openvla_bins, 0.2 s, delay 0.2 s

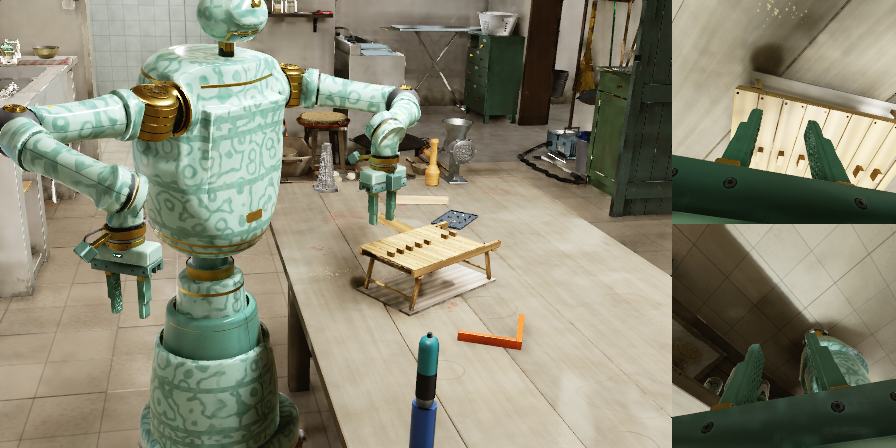R -353 144 1259, -2 94 34, -95 -13 28, 44. L 109 -16 1745, -2 94 33, 75 -20 63, 44. Base. Camera 1507, 2 -94 -34

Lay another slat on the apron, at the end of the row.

128 128 128 128 128 128 101 136 119 161 127 129 130 102 128 128 128
